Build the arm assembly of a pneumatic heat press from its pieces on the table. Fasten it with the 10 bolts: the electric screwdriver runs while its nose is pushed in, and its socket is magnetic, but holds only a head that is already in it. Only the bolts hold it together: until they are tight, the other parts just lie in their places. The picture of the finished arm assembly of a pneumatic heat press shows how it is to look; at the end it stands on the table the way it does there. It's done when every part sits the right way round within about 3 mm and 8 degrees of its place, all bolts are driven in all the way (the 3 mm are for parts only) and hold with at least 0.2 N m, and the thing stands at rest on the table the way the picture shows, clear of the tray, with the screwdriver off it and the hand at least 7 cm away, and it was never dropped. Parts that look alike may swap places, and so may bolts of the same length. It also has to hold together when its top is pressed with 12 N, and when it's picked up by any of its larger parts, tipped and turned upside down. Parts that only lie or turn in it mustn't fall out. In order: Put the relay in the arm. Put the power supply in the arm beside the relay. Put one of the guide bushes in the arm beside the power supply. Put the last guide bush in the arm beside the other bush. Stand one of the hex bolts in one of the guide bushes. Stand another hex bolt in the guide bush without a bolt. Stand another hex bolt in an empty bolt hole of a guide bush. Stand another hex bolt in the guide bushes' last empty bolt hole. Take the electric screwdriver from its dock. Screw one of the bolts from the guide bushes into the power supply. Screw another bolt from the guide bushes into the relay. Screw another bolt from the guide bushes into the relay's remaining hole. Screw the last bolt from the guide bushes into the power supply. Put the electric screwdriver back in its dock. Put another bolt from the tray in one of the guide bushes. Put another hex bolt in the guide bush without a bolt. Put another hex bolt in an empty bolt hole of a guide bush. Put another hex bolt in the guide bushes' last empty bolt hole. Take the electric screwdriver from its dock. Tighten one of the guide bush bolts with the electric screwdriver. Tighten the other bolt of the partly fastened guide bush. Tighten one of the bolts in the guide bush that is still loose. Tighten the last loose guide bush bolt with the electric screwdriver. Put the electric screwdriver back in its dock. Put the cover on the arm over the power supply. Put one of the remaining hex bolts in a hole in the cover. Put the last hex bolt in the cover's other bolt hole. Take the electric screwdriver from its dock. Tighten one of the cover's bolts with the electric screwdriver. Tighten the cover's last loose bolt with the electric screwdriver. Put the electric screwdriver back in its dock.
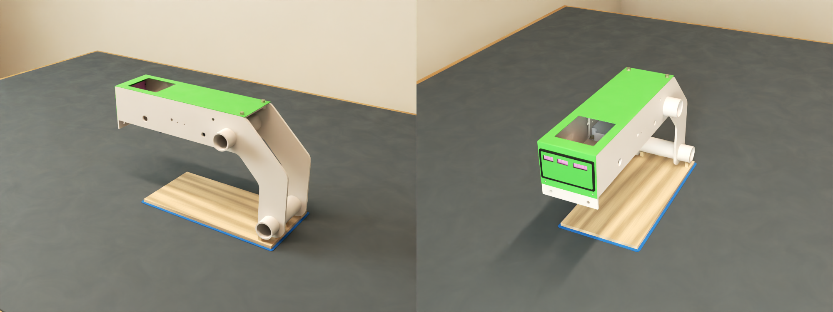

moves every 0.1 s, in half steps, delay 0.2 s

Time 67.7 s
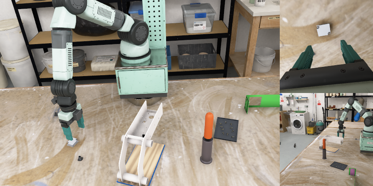C532 R412690475500600500543500590074e427560511

R490536505
R498522502
R500512500
R500508498
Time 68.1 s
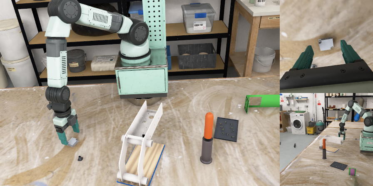C532 R408698476500600500543500590074e423566510

hold
hold
hold
hold
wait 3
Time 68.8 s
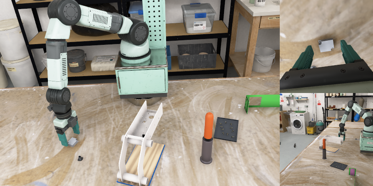C532 R408699476500600500543500590074e423567509

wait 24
R500504500500500500484
R500514500500502500500
R502520500500502500482
R500518500
R500512500
R500508500
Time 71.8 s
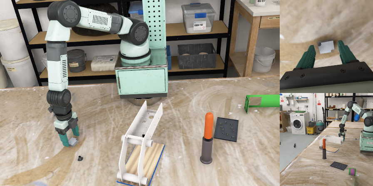C532 R408702476500600500544500590056e422570508

R500504500
hold
R500500500500500500503
hold
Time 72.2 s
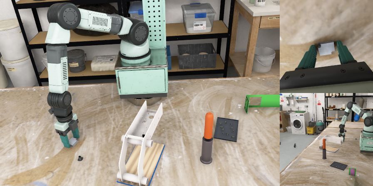C532 R408703476500600500544500590056e422571507

hold
R500500500500500500496
hold
hold
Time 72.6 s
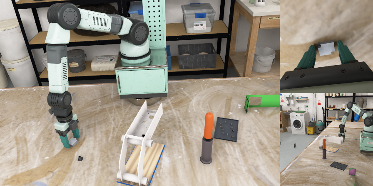C532 R408703476500600500544500590059e422571507

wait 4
R500502500
R500504500
R500506500
R500506500
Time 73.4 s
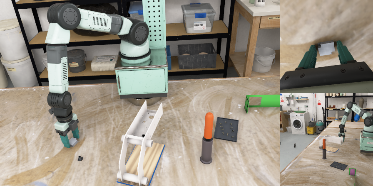C532 R408704476500600500544500590056e422571507

R500506500
R500504500
R500504500
R500500500
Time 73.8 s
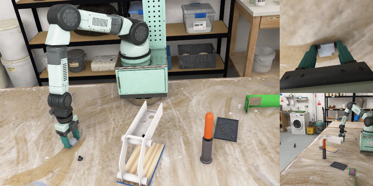C532 R408705476500600500544500590055e422572507

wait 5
R500500500500500500460
R500500500500500500460
R500500500500500500460
R500500500500500500460
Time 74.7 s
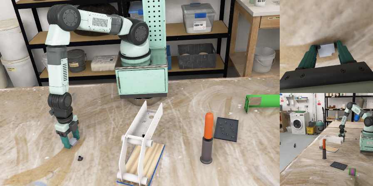C532 R408705476500600500544500590056e422572507

R500500500500500500490
R500500500500500500490
R500498500500500500490
R500490500
R500480500
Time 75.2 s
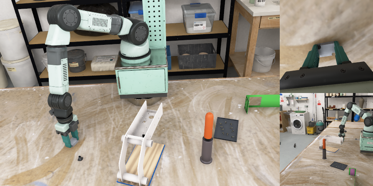C532 R408705476500600500544500590042e422572507

R500476500
R500480500
R500486500
hold
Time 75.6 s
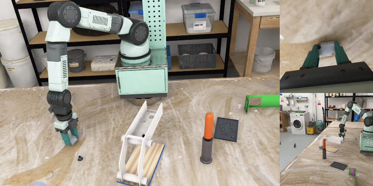C532 R408700476500600500544500590042e423568508

hold
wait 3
R508490497
R520470494
R539450489500498500500
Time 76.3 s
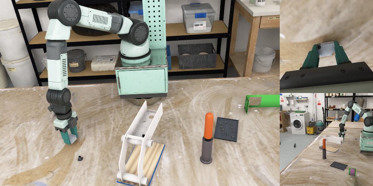C532 R409699476500600500544500590042e423567509

R561438485500496500500
R575436481500496500500
R584436479
R586442478502498500500
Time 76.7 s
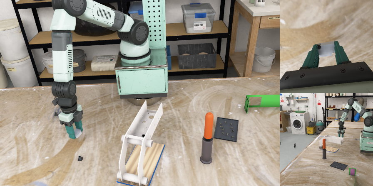C532 R420687473500600499542501591042e433556509

R588444476502496500500
R590444476500496498500
R590446476
R590450476500498500500
